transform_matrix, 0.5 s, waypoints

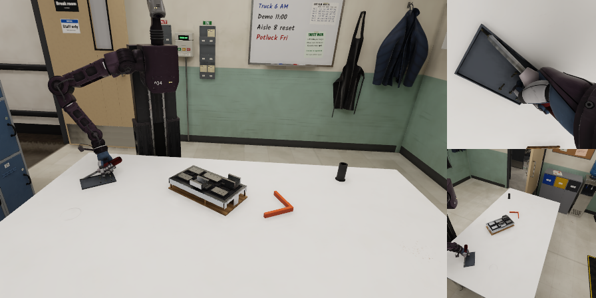R 225 -329 25, 89 9 -45, -46 17 -87, 0, tips 30 55 85, 16 29 61, 4 28 61, -7 23 58, -18 23 57. Base. Camera 1461 -366 671, -81 43 -41, 46 89 2
matrix: 0.008 -0.456 0.890 0.225 -0.981 0.167 0.094 -0.329 -0.191 -0.874 -0.446 0.025; gripper: 0.000; thumb: 0.030 0.055 0.085; index: 0.016 0.029 0.061; middle: 0.004 0.028 0.061; ring: -0.007 0.023 0.058; little: -0.018 0.023 0.057
base: 0.000 0.000 0.000

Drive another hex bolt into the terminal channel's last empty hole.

matrix: 0.018 -0.528 0.849 0.222 -0.976 0.176 0.131 -0.327 -0.219 -0.831 -0.512 0.023; thumb: 0.028 0.060 0.083; index: 0.018 0.038 0.044; middle: 0.004 0.037 0.047; ring: -0.009 0.036 0.047; little: -0.019 0.034 0.037
